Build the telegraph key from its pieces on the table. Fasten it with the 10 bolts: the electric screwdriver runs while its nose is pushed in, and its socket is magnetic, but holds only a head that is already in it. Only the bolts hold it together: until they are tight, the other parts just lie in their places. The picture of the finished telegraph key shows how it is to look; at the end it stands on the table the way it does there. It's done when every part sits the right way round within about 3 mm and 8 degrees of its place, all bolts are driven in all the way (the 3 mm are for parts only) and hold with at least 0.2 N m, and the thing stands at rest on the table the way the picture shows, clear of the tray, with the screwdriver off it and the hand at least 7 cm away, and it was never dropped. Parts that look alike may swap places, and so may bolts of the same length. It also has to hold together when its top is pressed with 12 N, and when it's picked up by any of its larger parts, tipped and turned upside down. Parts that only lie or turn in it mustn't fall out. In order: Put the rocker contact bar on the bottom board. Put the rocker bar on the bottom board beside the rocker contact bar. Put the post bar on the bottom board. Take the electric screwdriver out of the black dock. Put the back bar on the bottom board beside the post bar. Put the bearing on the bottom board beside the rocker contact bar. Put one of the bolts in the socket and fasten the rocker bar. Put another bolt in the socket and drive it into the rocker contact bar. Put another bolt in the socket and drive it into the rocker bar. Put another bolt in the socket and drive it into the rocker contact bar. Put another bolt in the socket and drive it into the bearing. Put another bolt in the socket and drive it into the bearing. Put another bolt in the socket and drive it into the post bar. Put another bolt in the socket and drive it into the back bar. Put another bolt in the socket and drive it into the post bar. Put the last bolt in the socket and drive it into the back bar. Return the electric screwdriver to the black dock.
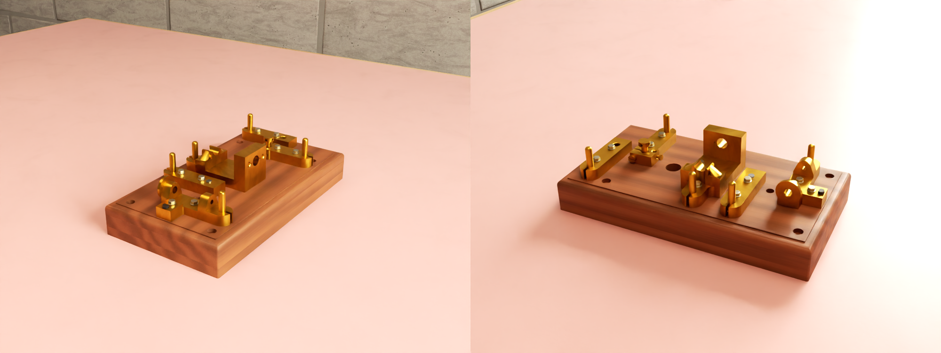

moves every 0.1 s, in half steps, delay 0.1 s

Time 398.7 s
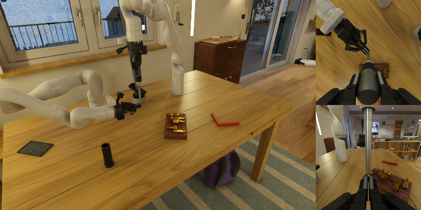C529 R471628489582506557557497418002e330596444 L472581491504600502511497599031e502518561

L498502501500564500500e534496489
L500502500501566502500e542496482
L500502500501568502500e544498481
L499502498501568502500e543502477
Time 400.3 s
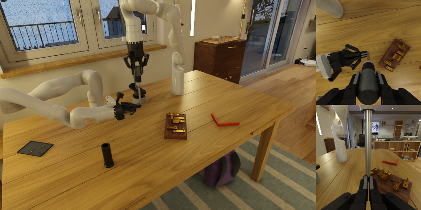C529 R470628489582506557557497418002e330596444 L473582490505600499588497548031e516519553

hold
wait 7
R501498502502500499514
R501500502500500500504
hold
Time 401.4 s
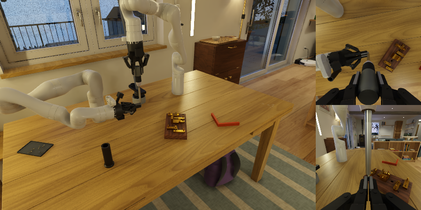C529 R471627489582505557557497418009e330596444 L473582490504600499587497548031e516519553

R499500498500500500500 L503496500
R498500497
R491498492 L509498505
R483496485 L519498508
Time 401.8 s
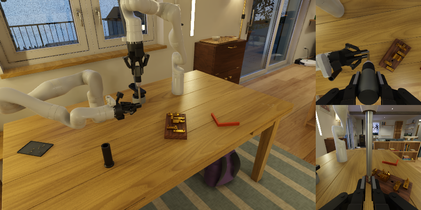C529 R470627489582505557557497418010e330596444 L474582490504600498587498548031e516518554

R470498478497500502500 L540502509
R458502475495502506500 L564512514
R446506476491504512500 L583522512
R438510475488506520500e469400557 L593526509
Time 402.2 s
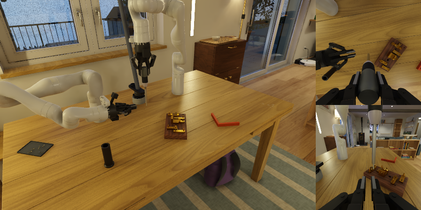C529 R463627485583509555556497417010e325591449 L484585492504600498587497548031e523514558

R432514474484510528500 L601528510
R428518475482510532500 L607530511
R425520475482510532500 L604530513
R424522473480510533500 L598534512
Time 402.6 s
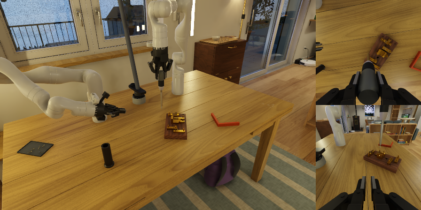C529 R448631479582532547550497414010e319567464 L506591494504600498587498548031e535508566

R424520473481510535500 L594536510
R425520475484510535500 L592534507
R425518475484510535500 L575536505
R424516473484510535500 L554540504
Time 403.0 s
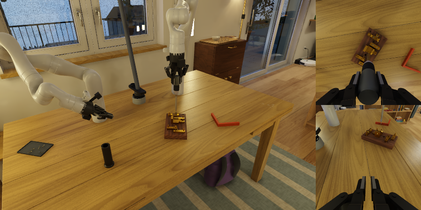C529 R432636474574557535544498410010e321544481 L526599496504600498587498549031e544506571

R421514467484510535500 L531542501
R419516461485510537500 L514544499
R414516455485512537500 L504540499
R411516450488512537500 L502532499
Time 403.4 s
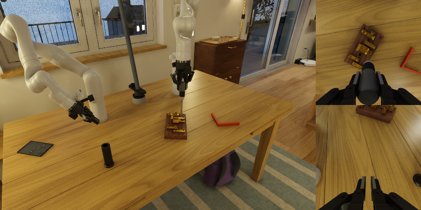C529 R415640467559578522537498407010e331526495 L532609496504600498587498548031e548507570

R412514449488510537500 L500516500
R417512448488510537500 L498510501
R418512450491510537500
R419514454491512537500
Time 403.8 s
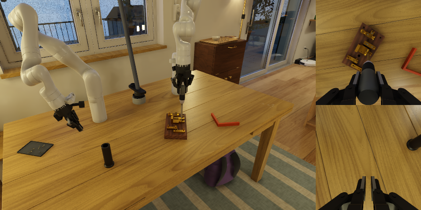C529 R397643456538592510529499404010e344515499 L532613496504600498587497549031e548507569

R424516460491514537500
R428516470491516535500
R442512481495524529500
R458510495498534520500
